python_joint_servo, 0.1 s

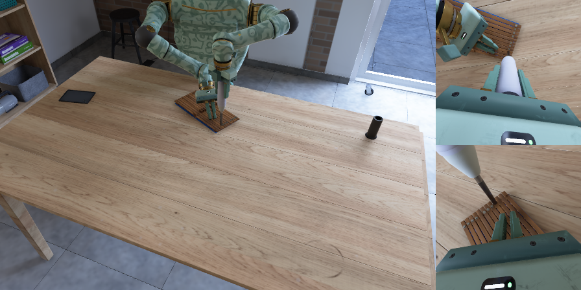R joints 107 0 -125 104 46 -74 -46, 533 82 30, 70 31 -64, 41 -91 0, 10. L joints 125 26 -108 86 139 -99 52, 569 130 186, 0 -1 -100, 57 82 0, 36. Torso joints 210. Base. Camera 1688 298 948, -72 -12 -68, -17 99 1
right.servo_j([1.872, 0.007, -2.173, 1.823, 0.803, -1.291, -0.809])
right.gripper.move(0.010)
left.servo_j([2.174, 0.453, -1.886, 1.504, 2.434, -1.734, 0.908])
left.gripper.move(0.036)
torso.move(0.210)
base.move(0.000, 0.000, 0.000)

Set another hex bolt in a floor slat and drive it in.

left.servo_j([2.171, 0.454, -1.886, 1.504, 2.433, -1.732, 0.907])
left.gripper.move(0.026)
